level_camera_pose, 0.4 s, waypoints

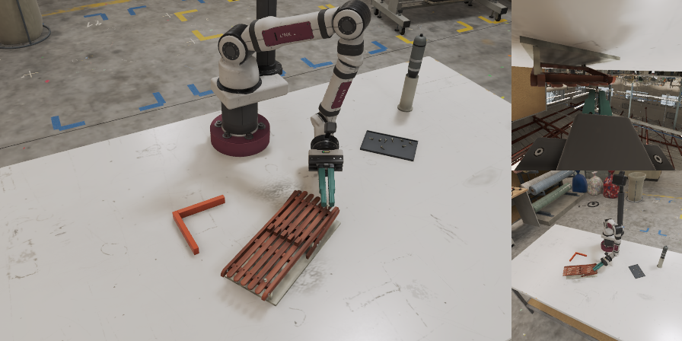R 164 756 822, -5 22 -97, 100 -4 -6, 6. Camera 827, 0 63 78, 100 0 0
R541689456495522403600496494006

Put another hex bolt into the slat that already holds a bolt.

R541689456495522403600496494000
